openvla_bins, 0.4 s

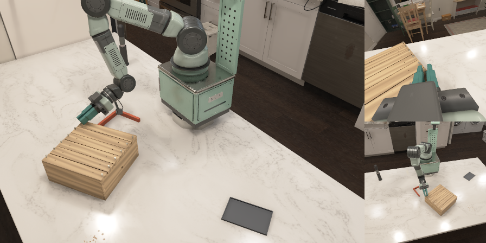R -390 -8 1287, -70 68 -23, -64 -46 61, 12. Camera 913, 0 -78 -62

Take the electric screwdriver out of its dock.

114 101 133 130 148 129 41
